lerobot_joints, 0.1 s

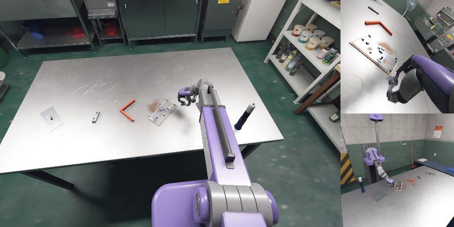R joints 8 76 108 35 -59 -73, 677 11 79, 0 -1 -100, 64 77 0, 30, tips 15 11 122, 15 80 123, 7 33 70, -8 29 64, -17 31 56. Torso joints 685. Base. Head -6 55. Camera 28 163 894, 57 -6 -82, -10 -99 0
{"j1.pos": 8.2, "j2.pos": 75.7, "j3.pos": 107.7, "j4.pos": 35.2, "j5.pos": -59.2, "j6.pos": -72.5, "grip.pos": 33, "thumb_x.pos": 14.9, "thumb_y.pos": 10.7, "thumb_z.pos": 122.4, "index_x.pos": 15.0, "index_y.pos": 79.9, "index_z.pos": 123.1, "middle_x.pos": 7.0, "middle_y.pos": 32.6, "middle_z.pos": 69.8, "ring_x.pos": -7.7, "ring_y.pos": 29.0, "ring_z.pos": 63.7, "little_x.pos": -17.0, "little_y.pos": 30.9, "little_z.pos": 56.4, "t1.pos": 685.0, "forward.pos": 0.0, "left.pos": 0.0, "turn_left.pos": 0.0, "pan.pos": -5.9, "tilt.pos": 55.0}

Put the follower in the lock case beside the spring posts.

{"j1.pos": 6.7, "j2.pos": 76.4, "j3.pos": 152.8, "j4.pos": 37.0, "j5.pos": -65.3, "j6.pos": -80.4, "grip.pos": 16, "thumb_x.pos": 15.3, "thumb_y.pos": 19.9, "thumb_z.pos": 121.4, "index_x.pos": 16.1, "index_y.pos": 68.4, "index_z.pos": 122.6, "middle_x.pos": 6.9, "middle_y.pos": 32.7, "middle_z.pos": 69.8, "ring_x.pos": -8.0, "ring_y.pos": 29.3, "ring_z.pos": 62.3, "little_x.pos": -16.5, "little_y.pos": 30.9, "little_z.pos": 57.1, "t1.pos": 685.0, "forward.pos": 0.0, "left.pos": -0.1, "turn_left.pos": 0.0, "pan.pos": -5.9, "tilt.pos": 55.0}
